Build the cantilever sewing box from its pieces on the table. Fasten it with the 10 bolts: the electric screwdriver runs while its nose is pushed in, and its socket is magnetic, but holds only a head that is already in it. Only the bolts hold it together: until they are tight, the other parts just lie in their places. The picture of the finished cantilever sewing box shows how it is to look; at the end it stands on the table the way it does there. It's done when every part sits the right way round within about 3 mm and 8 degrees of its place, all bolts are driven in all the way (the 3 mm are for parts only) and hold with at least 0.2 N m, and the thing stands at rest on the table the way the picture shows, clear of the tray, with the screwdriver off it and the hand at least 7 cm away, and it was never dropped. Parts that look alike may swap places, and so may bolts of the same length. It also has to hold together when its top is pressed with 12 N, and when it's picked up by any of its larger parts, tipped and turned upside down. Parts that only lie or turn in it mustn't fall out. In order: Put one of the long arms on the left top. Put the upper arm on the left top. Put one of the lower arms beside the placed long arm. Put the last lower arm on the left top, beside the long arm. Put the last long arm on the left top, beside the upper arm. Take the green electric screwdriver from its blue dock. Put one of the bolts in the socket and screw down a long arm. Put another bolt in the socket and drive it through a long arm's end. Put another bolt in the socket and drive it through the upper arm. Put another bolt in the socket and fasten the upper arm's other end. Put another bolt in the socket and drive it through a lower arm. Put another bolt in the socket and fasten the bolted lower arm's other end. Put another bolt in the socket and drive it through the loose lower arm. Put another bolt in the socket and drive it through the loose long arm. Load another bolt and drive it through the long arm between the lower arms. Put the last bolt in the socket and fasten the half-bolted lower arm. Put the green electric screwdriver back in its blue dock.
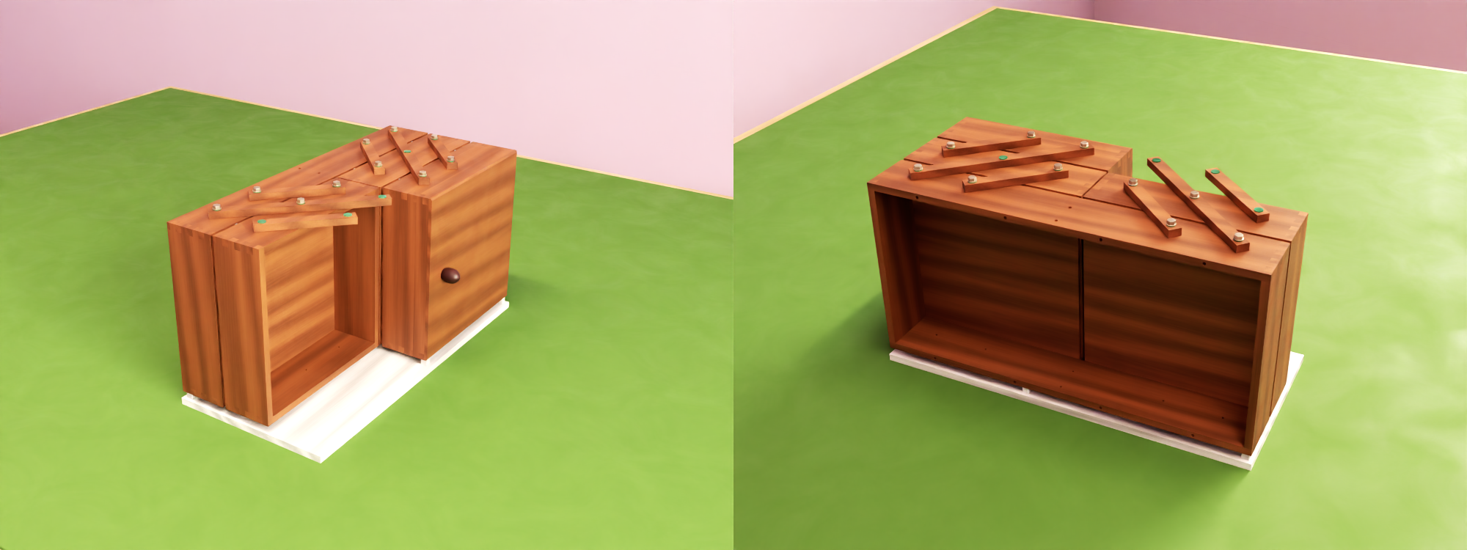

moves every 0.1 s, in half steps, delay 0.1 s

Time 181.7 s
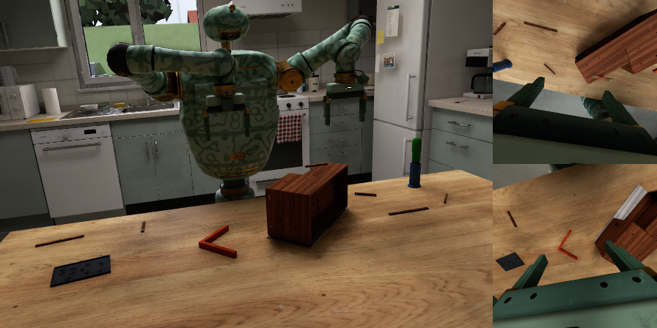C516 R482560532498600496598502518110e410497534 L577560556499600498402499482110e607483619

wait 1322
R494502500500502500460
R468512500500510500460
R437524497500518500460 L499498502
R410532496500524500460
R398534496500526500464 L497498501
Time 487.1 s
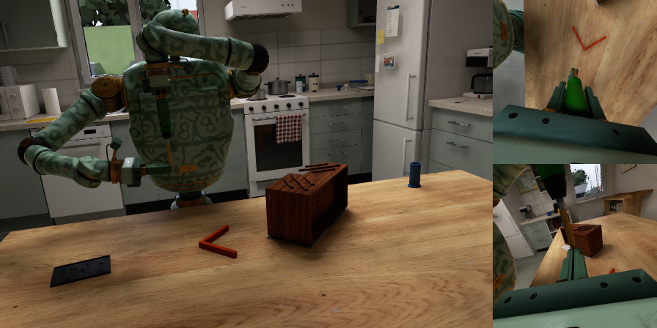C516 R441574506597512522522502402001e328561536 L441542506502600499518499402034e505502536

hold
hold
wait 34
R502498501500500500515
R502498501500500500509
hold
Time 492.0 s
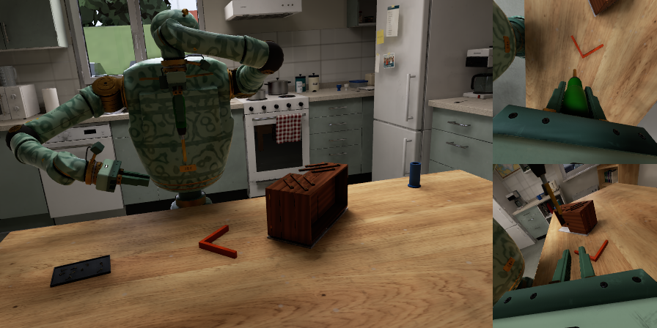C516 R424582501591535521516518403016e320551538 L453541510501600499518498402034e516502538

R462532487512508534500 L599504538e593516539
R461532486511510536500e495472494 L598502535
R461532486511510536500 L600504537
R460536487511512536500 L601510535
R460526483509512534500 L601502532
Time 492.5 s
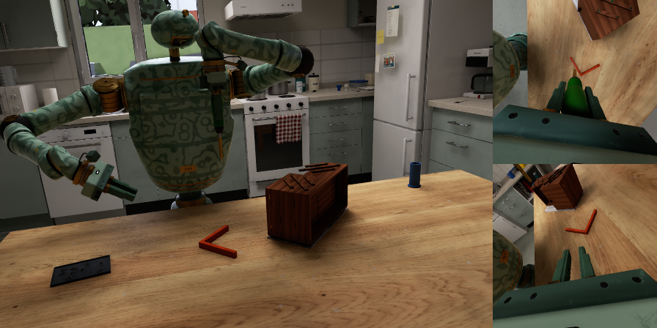C516 R414591497578559519500531405016e318543537 L479543519501600499518498402034e540507548

R460532487509514534500 L600504537
R460532487509514534500 L598506535
R459532485507514535500 L599506534
R457530483507516535500 L601506535
R460530487505516534500 L600506537
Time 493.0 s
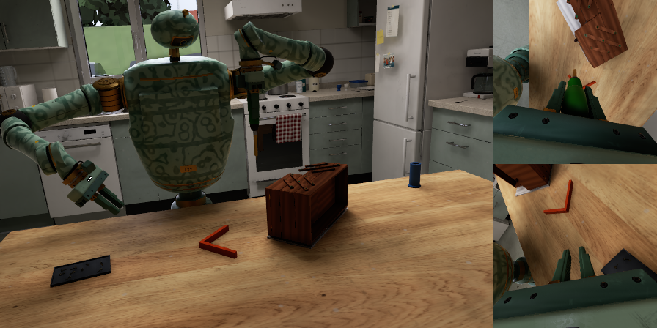C516 R403599493559579516477535409016e318539535 L505545528501600499518499402034e559509568

R458530486505518534500 L597508537
R456530485502518534500 L597508537
R458530486502518534500 L600508537
R457530488503518532500 L600506537
R456528485501520533500 L599506538
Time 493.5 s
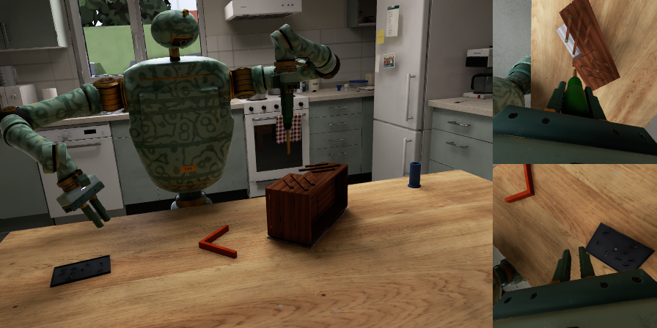C516 R391607489535593511453528416016e320536533 L531548537501600499518499402034e570513592

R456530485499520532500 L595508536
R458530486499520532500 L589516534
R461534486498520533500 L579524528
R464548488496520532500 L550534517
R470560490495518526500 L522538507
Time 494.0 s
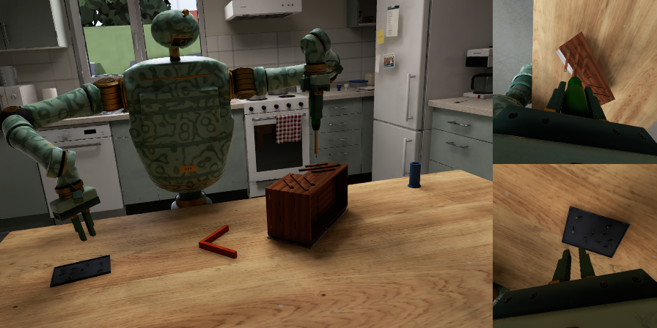C516 R380615485509599506433511427016e323536530 L553552545501600499518499402034e573519610

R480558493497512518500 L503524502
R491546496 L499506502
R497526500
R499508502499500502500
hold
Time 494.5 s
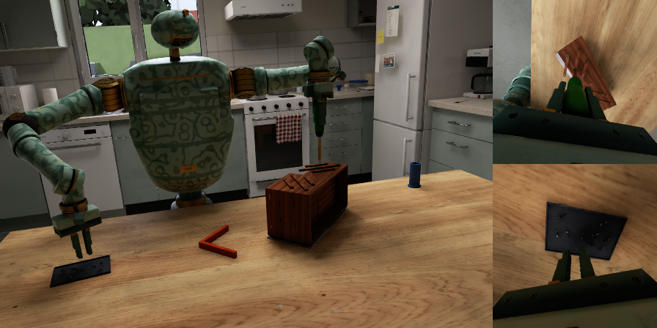C516 R377627484499600504427502432016e328541527 L554557546502600499518499402034e573521613

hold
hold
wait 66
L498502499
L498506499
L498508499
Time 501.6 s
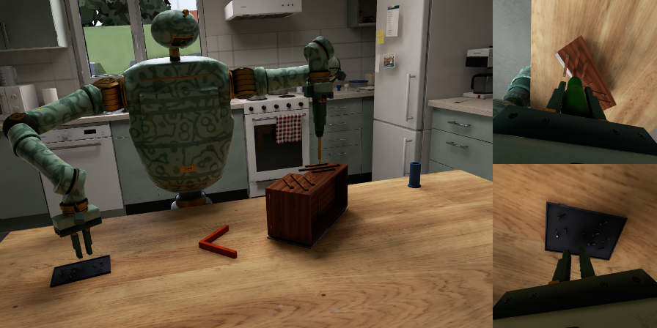C516 R377627484498600504427501432016e328541526 L554557545502600499518499402034e573521613

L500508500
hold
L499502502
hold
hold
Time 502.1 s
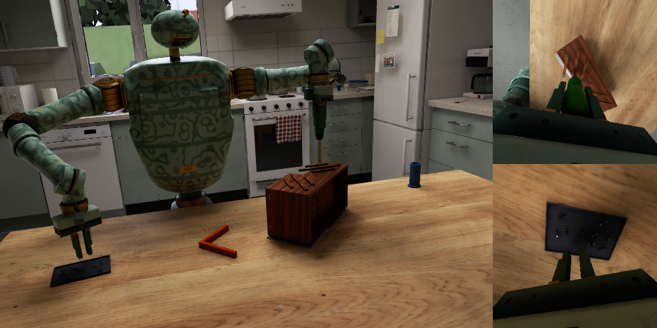C516 R377627484498600504427501432016e328541526 L554559545502600499518499402034e573521613

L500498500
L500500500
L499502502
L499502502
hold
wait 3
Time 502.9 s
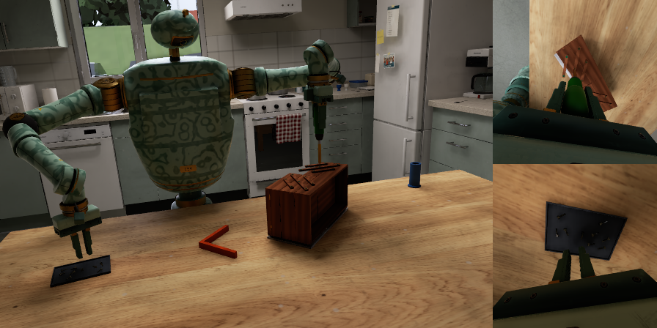C516 R377627484498600504427501432016e328541526 L554560545502600499518499402034e573521613

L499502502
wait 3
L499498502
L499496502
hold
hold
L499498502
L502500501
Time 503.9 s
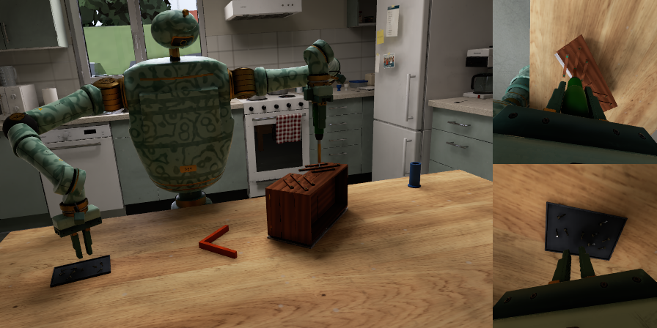C516 R377627484498600504427501432016e328541526 L554559545502600499518499402034e573521613

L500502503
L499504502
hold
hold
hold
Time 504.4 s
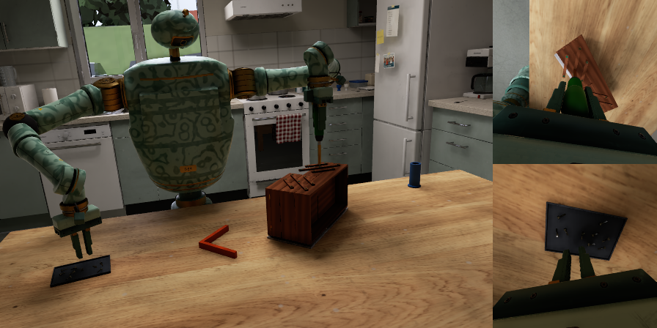C516 R377627484498600504427501432016e328541526 L554561545502600499518499402034e573521613

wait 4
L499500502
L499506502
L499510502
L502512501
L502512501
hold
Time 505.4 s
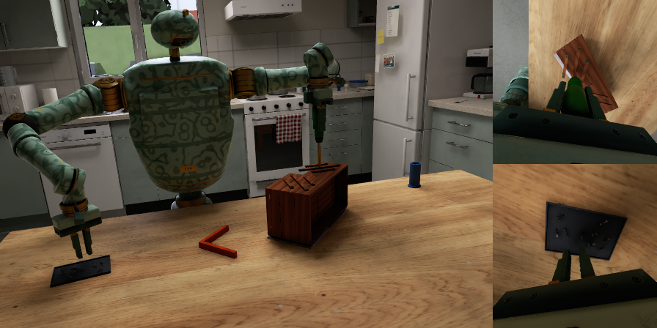C516 R377627484498600504427501432016e328541526 L554562545502600499518498402034e573522614

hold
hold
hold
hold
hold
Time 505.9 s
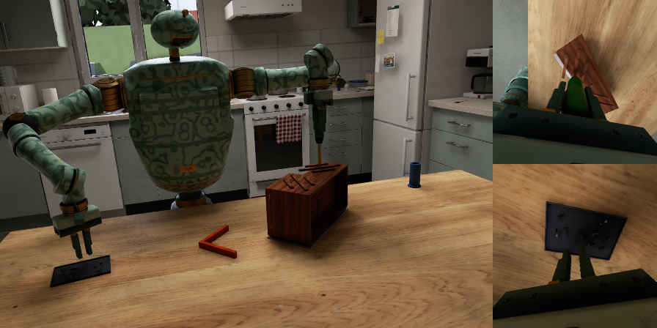C516 R377627484498600504427501432016e328541526 L554562545502600499518499402034e573522614

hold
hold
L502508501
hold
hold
